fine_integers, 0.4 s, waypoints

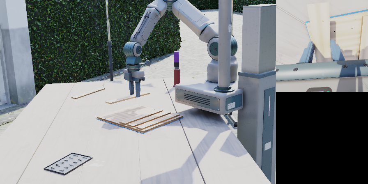R 336 329 80, 0 0 -100, -100 -1 0, 37. Base. Camera -1156 1461 574, 77 -59 -25, -62 -78 -4
33578,32938,8000,-22297,22100,-45,3682,0,0,0

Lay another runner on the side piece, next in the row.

25719,36633,6269,-23219,21112,34,2692,-3,0,4
